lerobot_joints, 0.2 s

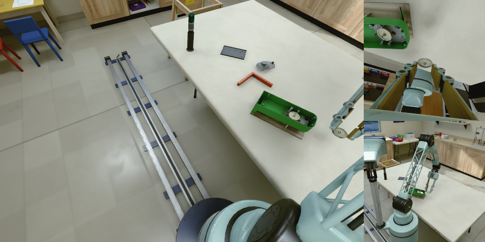R joints 42 35 112 -2 74 -2, 377 -342 156, -50 40 -77, -63 -77 0, 45. Torso joints 7. Base. Head 2 57. Camera 50 213 664, 55 2 -84, 4 -100 0
{"j1.pos": 42.5, "j2.pos": 34.6, "j3.pos": 111.9, "j4.pos": -2.5, "j5.pos": 73.7, "j6.pos": -1.7, "grip.pos": 26, "t1.pos": 7.0, "forward.pos": 0.0, "left.pos": 0.0, "turn_left.pos": 0.0, "pan.pos": 2.5, "tilt.pos": 56.6}

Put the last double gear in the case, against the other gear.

{"j1.pos": 41.6, "j2.pos": 35.4, "j3.pos": 111.6, "j4.pos": 5.2, "j5.pos": 73.2, "j6.pos": 2.7, "grip.pos": 22, "t1.pos": 6.9, "forward.pos": 0.0, "left.pos": 0.0, "turn_left.pos": 0.0, "pan.pos": 2.5, "tilt.pos": 56.6}
